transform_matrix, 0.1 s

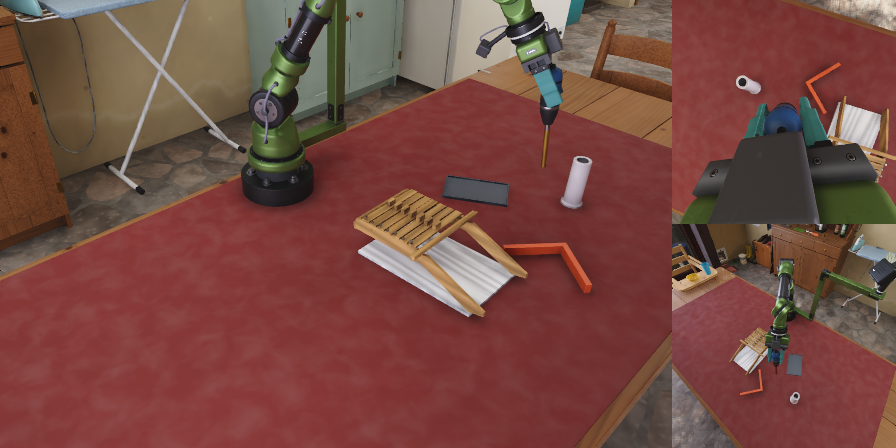R 484 295 304, 46 25 -85, 49 -87 1, 40. Camera 985 -755 771, -59 56 -58, 69 73 1
matrix: 0.738 0.491 0.462 0.484 0.424 -0.871 0.249 0.295 0.525 0.011 -0.851 0.304; gripper: 0.040

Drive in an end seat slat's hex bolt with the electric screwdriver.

matrix: 0.777 0.423 0.467 0.479 0.372 -0.906 0.201 0.243 0.508 0.018 -0.861 0.306; gripper: 0.000
